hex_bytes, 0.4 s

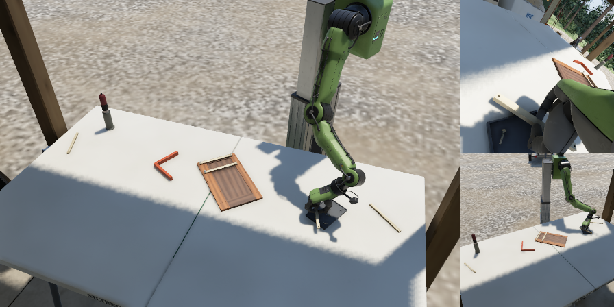R 329 1178 1015, -5 100 2, -99 -5 9, 0, tips 18 35 106, 19 56 108, 7 44 65, -10 43 57. Base. Camera 1197, -1 65 76, 100 1 0

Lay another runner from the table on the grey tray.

8057FF8598148017E1FFF800800800800800800800800800800800800800800800
